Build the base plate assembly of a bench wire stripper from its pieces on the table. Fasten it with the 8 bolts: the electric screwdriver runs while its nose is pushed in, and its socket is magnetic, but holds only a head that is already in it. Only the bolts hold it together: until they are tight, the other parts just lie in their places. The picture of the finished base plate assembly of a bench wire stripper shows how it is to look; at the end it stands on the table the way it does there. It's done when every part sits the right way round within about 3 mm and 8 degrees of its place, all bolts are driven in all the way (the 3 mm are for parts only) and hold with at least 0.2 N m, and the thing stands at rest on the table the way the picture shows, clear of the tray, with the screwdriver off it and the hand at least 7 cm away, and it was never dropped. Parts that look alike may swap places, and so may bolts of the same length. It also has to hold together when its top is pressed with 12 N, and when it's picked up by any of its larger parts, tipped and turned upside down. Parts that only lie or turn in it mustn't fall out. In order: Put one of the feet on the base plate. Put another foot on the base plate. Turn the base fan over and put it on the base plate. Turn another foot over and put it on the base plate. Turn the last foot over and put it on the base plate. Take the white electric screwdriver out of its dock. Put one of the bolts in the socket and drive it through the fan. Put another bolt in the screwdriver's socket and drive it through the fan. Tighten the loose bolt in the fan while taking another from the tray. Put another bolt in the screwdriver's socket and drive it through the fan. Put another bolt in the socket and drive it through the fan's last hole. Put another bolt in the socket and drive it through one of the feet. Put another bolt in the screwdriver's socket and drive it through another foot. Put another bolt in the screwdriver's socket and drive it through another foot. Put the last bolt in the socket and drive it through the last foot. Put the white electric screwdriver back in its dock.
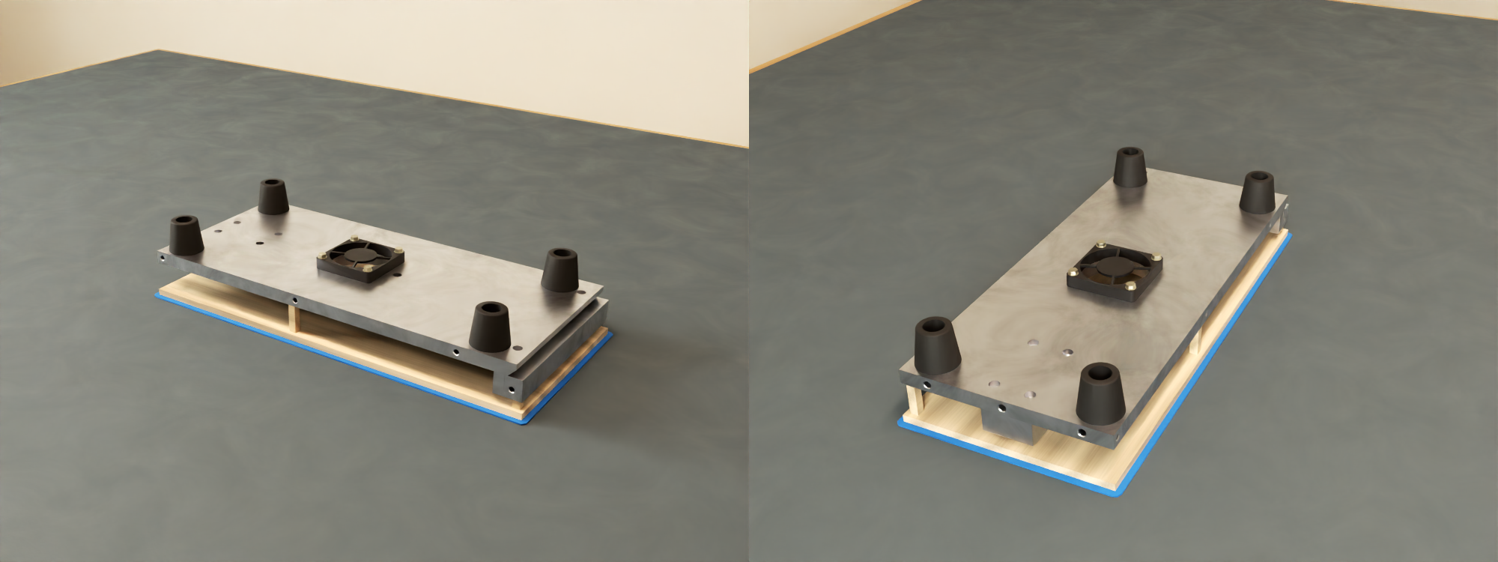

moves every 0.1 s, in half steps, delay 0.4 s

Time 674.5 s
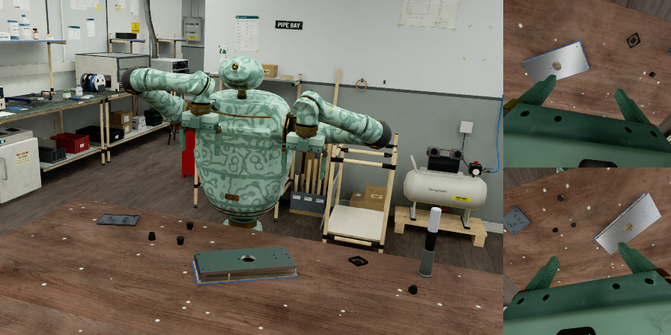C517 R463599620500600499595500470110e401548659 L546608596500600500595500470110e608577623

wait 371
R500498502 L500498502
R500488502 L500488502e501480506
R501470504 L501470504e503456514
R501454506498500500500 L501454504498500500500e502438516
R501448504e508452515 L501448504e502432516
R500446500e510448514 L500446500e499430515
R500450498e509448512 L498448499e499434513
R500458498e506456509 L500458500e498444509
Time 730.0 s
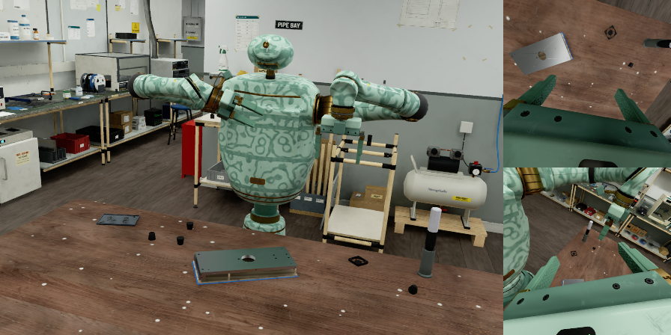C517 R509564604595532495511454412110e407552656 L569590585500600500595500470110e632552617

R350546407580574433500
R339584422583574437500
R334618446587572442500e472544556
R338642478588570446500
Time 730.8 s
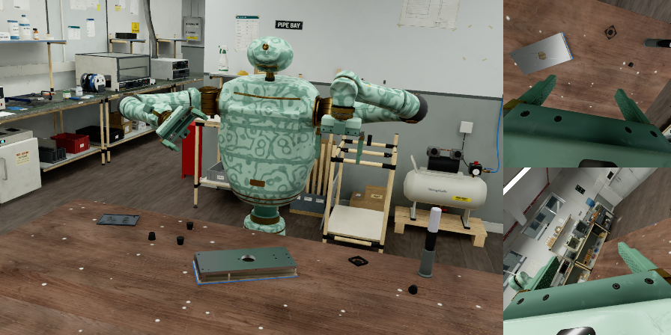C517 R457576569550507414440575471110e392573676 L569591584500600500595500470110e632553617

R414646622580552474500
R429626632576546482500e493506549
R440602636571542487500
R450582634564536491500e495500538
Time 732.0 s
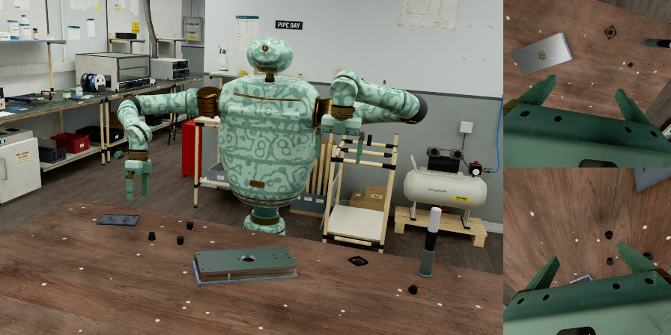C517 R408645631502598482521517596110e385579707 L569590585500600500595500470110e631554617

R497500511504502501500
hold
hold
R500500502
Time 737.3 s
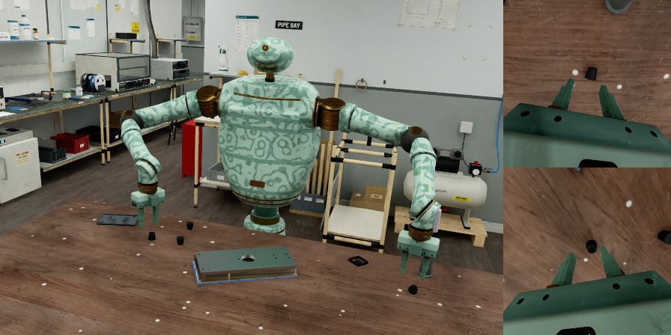C517 R417674636501600499572500569046e388593698 L632674564500600501587501451047e640581625

hold
hold
hold
hold
hold
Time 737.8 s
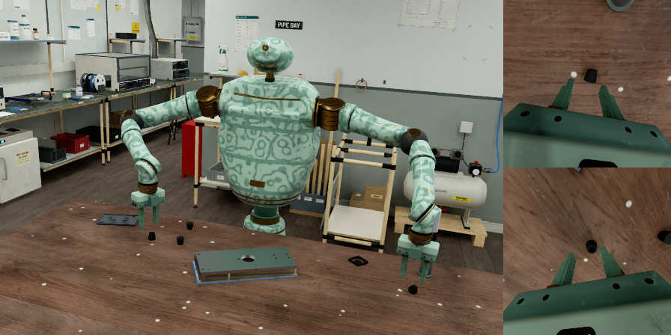C517 R417674636501600499572500569046e388593698 L632676564500600500587500451047e639582624

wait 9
R502500501 L500500500
R504508501 L500506498
R507516502500500500503 L501514496500500500503
R509526504 L504522493
R512532505500500500492 L505530495500500500491
R509532504 L503532497
R504528501498500500495 L502528501
R502522500 L500522500
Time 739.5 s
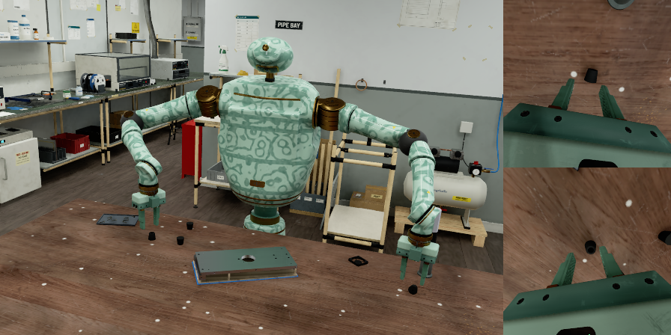C517 R417676636501600499572500569049e389594697 L632678563500600500587500451050e638583623

R500514498500500500500 L500516502
hold
L500502500500498500503
R500500502
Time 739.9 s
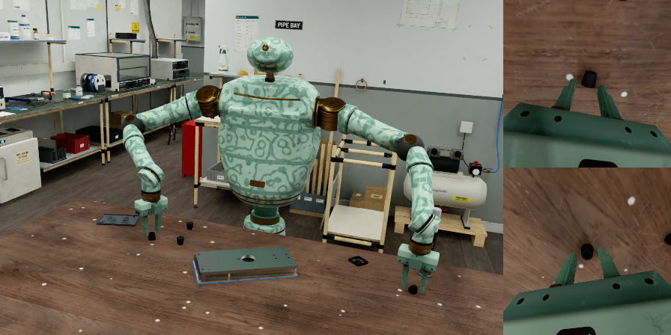C517 R419683637501600499572500569040e390597696 L633684562499600500587501451041e635587621

R500500502500500500479 L500498502500500500477
hold
hold
L500500500
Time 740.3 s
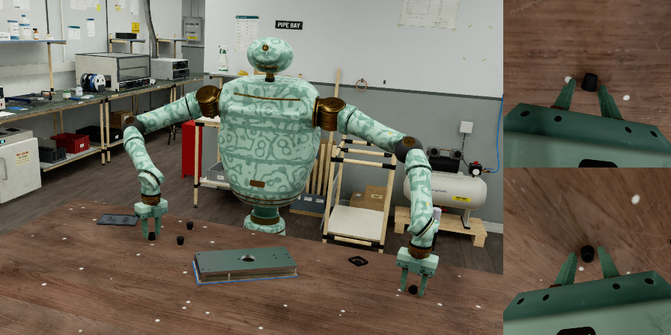C517 R419684637501600499572500569040e391598695 L633686562499600500587501451044e634588620

hold
R500500500500500500494 L500500500500500500494
hold
hold
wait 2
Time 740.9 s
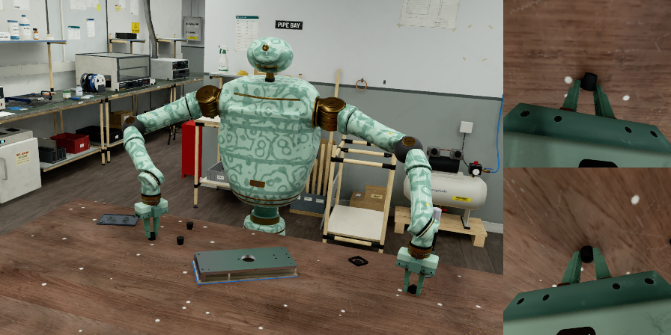C517 R419685637501600499572500569023e391598695 L633686562500600501587501451026e634588620

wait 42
R500498500
R500492500
R500484500
R500470502e492480502
R502456500
R506448492500504500500
R514446482500510500500
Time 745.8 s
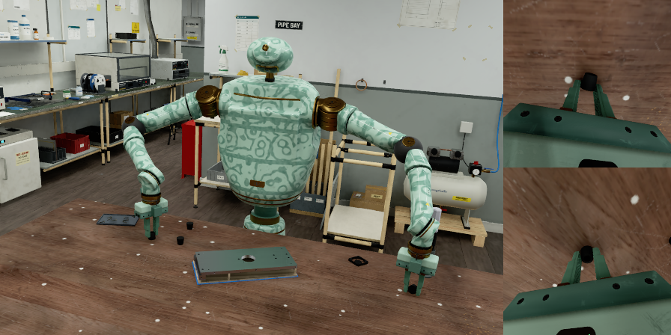C517 R419684637501600499572500569023e390598695 L633686562500600501587501451026e634588620

R528452462500516500500
R544462444500522500500
R556474433500528500500
R563480427500532500500
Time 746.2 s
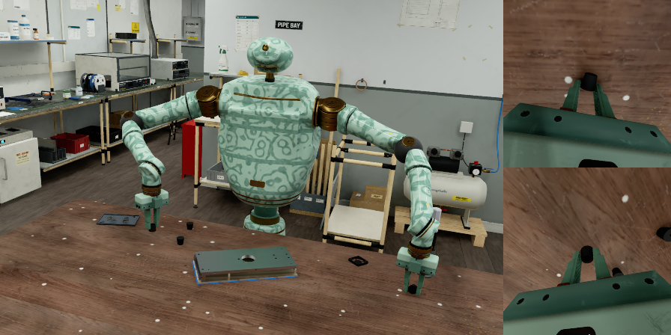C517 R420674636501600499574500568023e389594696 L633686562500600500587501451026e634588620

R564482425500534500500
R562482423500534500500
R560484426498534500500
R559484428498534500500
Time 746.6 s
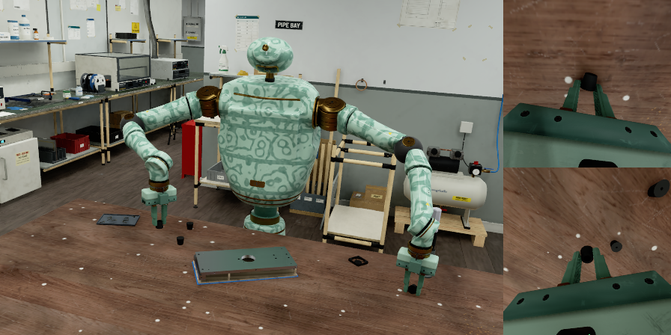C517 R430667623501600499585500553023e392594685 L633686562500600501587501451026e634588620

R561486428498534499500
R564488425498534499500
R566490426498532500500
R565490427498532500500
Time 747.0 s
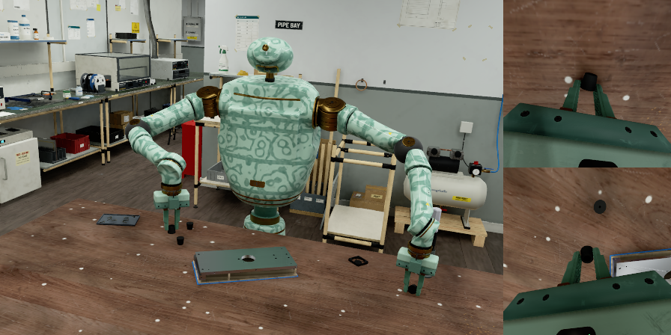C517 R443664607500600499595500530023e401595667 L633686562500600501587501451026e634588620

R565490429498534500500
R565492427498534500500
R561498430498532500500
R554504435498528499500
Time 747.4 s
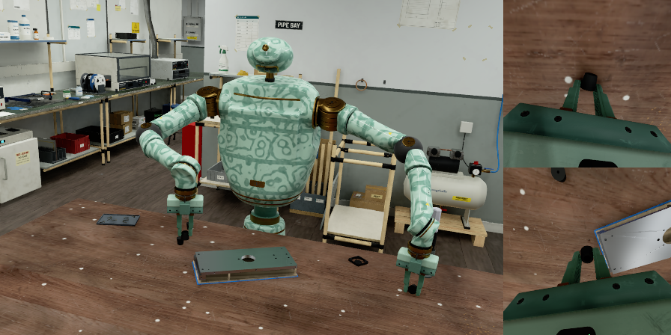C517 R457661591500600499600500506023e414595652 L633686562500600501587501451026e634588620

R540514451498522499500
R525526469498514500500
R514536482498508500500
R508540492
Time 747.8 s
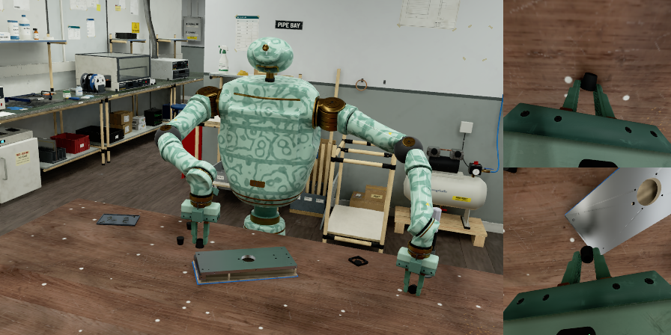C517 R470660576500600500598500481023e433594640 L633686562500600501587501451026e634588620

R501532498
R498520499
hold
hold
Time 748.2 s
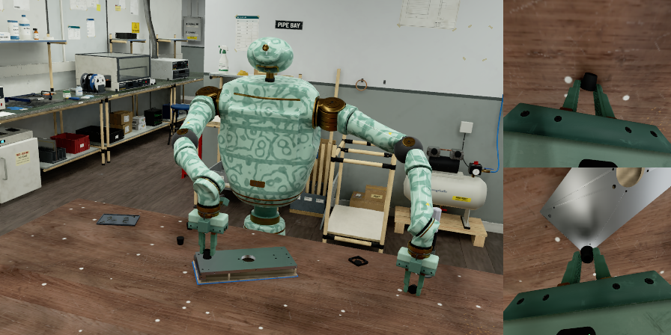C517 R475666570500600499596500471023e448595635 L633686562500600501587501451026e634588620

hold
hold
hold
hold
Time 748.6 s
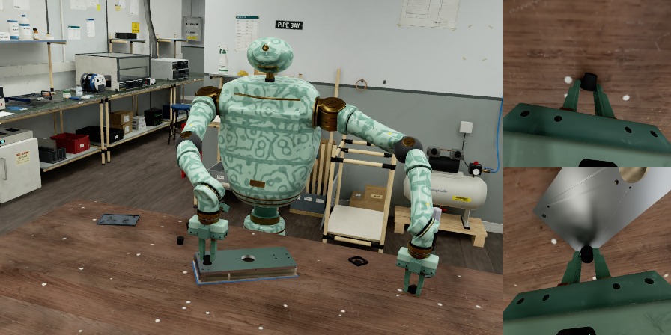C517 R475670569500600499596500472023e452597636 L633686562500600500587501451026e634588620

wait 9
R500500502
hold
hold
hold
hold
R500502500
R502508500
R506514499
R508518500498500500500
R506518501
R502514501
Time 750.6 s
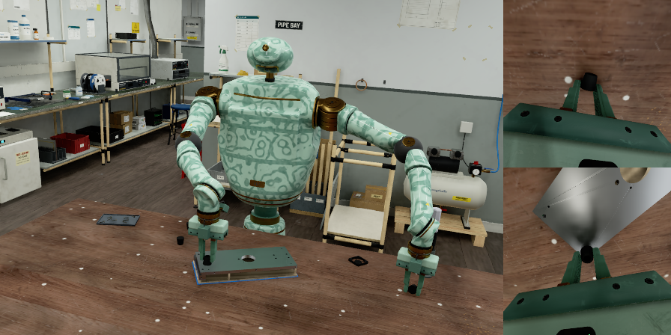C517 R475670569500600499596500472023e451597636 L633686562500600501587501451026e634588620

R500508500
R500504500500500500515
hold
hold
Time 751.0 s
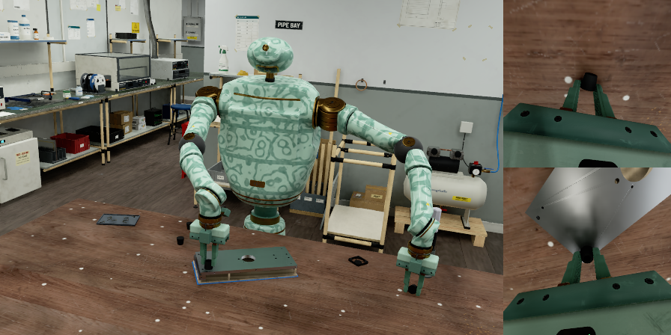C517 R477674569500600498596500472023e455599636 L633686562500600501587501451026e634588620

hold
hold
hold
hold
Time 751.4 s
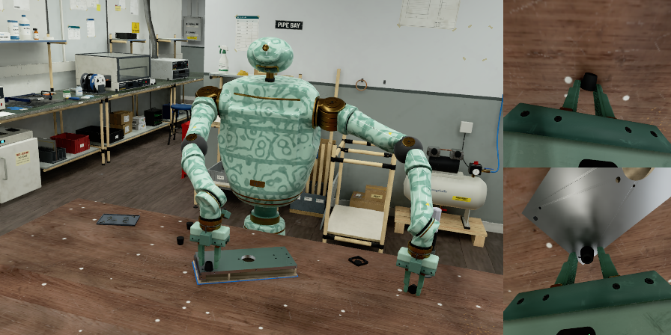C517 R477675569500600498596500472038e456599636 L633686562500600501587501451026e634588620

R500492500
R500482502
R500468502
R498454500
R498452500
R502462501
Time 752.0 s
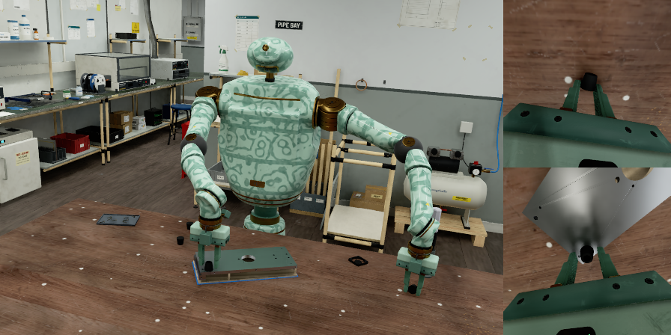C517 R477674569500600498596500472038e456599636 L633686562500600501587501451026e634588620

R502478501
hold
hold
hold
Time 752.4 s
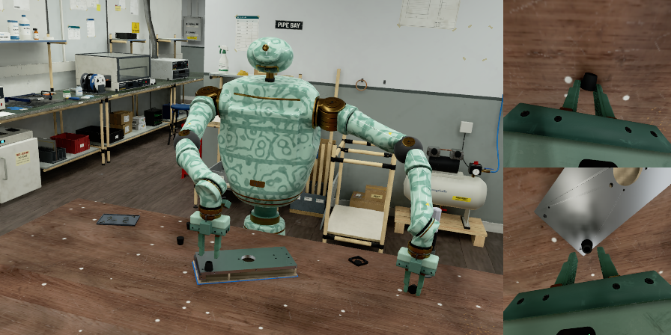C517 R477666569500600498596500472038e450596635 L633686562500600500587501451026e634588620

hold
hold
hold
hold
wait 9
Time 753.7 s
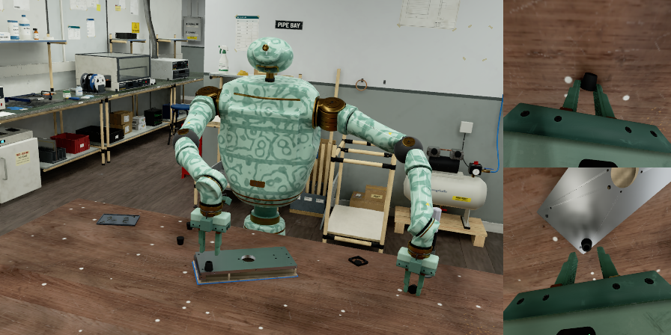C517 R477664569500600498596500472038e449595635 L633686562500600501587501451026e634588620

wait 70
R499498502500500500505e496492499 L500496502
R497490505500500498500 L500490502
R492480510499500494500 L499478502
R487464522497500486500 L492462502
R480446529494500483500 L485450499500496502500
R476430535492500477500 L468448495498490507500
R470420538494500475500 L447450492497486511500
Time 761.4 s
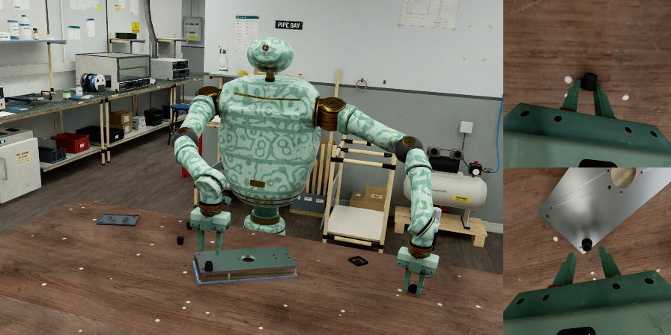C517 R477663569500600498596499472043e448594635 L633686562500600500587501451026e635588621

R465418543495500472504 L422454492496482515500
R463418544495500472500 L405460492496478519500e502482500
R465420543493500471500 L397462490497476521500
R467422543493500471497 L396462488497474523500
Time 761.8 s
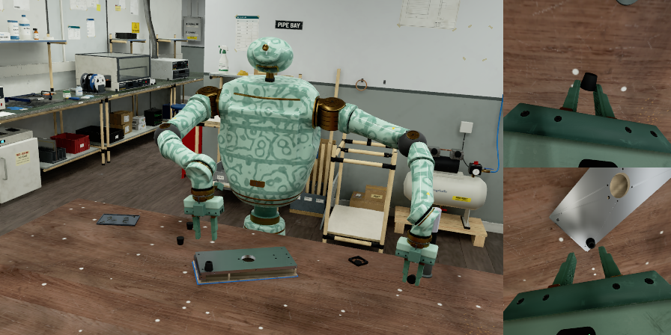C517 R473653575512599494595487472043e430592640 L629676562498600499589502454026e638583623

R468426547493498471500 L396464494499474523500
R467426551493498471500 L395466499501476522500
R468426553493500471500 L398466502503476522500
R468424553492500469500 L398464502504476524500
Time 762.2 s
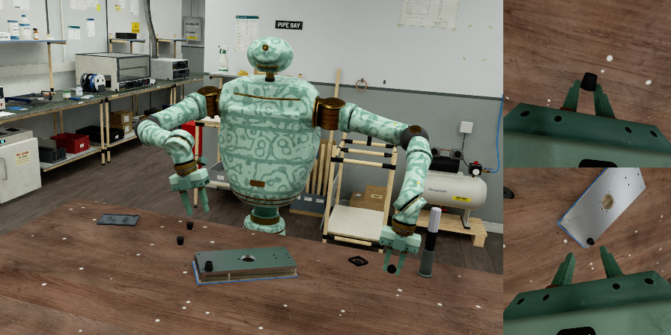C517 R466635584531594488590467473047e411588652 L611668560486599495594512468026e639579623

R463422552492498469500 L397464507506476523500
R463422550492498469500 L397464509510476522500e483492480
R470434546493500471500 L400464510511478522500
R482450537494500475500 L400464512511478520500
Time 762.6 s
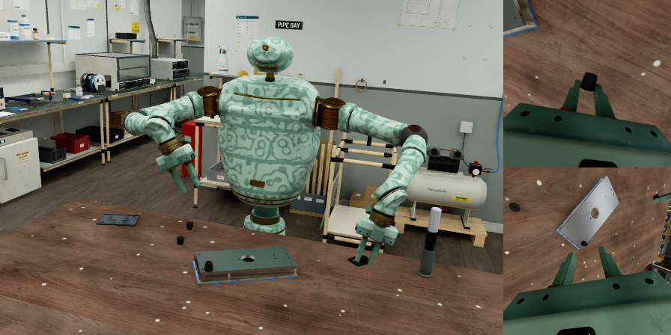C517 R459620594550585483582447476044e398586667 L589660559471595492595527487026e637579621

R495472524498498482500 L401462516513478519500
R507490513499498488500 L399458518515478521500
R513500503 L400458522517478520500
R512504499 L399460526517480519500e469490473
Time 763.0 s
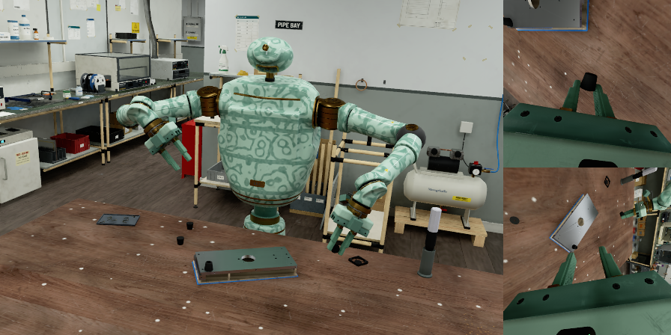C517 R451604605567571478569430480044e390583682 L567653560458590491590543505026e634578617

R508504498 L402458530519480518500
L406456529521480518500
L409456532524480515500
L413458533524482513500
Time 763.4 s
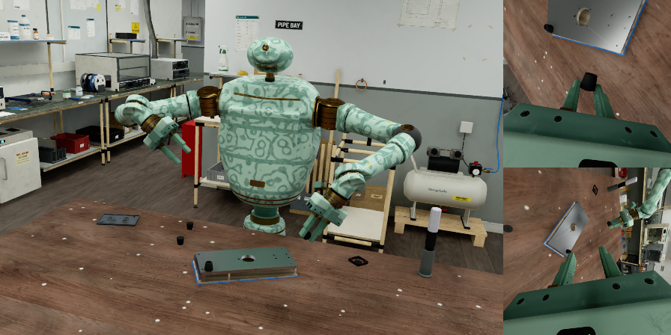C517 R452601608573564477562423482044e389584686 L545644564447584493581553525026e628577612

L412456536526482512500
L410452536528482512500
L411452540527482510500e446474472
L414456544529482509500
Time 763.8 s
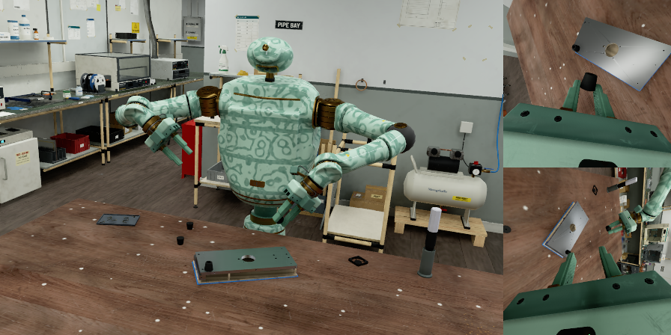C517 R453601607573564477562423482044e389585686 L525636570438578496569557545026e620575606

L413456548531482507500
L411454550530482505500
L412456552532482503500
L414460552533482500500
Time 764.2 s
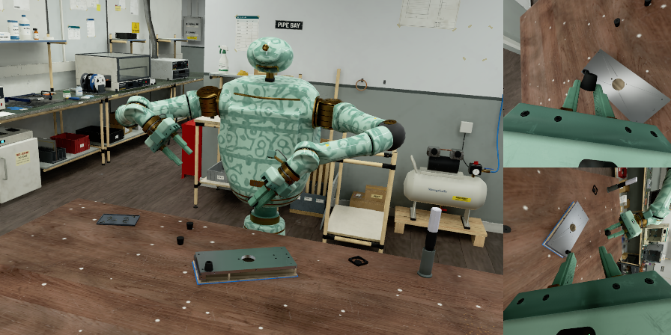C517 R453601607573564477562423482044e389585686 L506626578432573503557551565026e610571600

L419462555533482500500
L423464556533482498500
L426466553532482496500e426462501
L431472548530484495500e427458505
